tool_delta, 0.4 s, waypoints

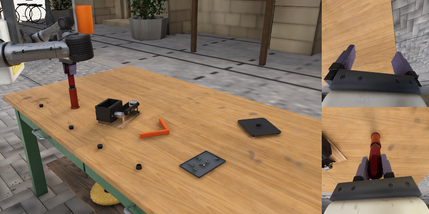R -473 401 1435, -2 100 -1, -83 -1 55, 30. L -602 378 1876, 0 100 0, -24 0 97, 94. Base. Camera 1363, -1 39 92, 100 2 0

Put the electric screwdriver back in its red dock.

R500499503501501500470 L500500500 B500500500
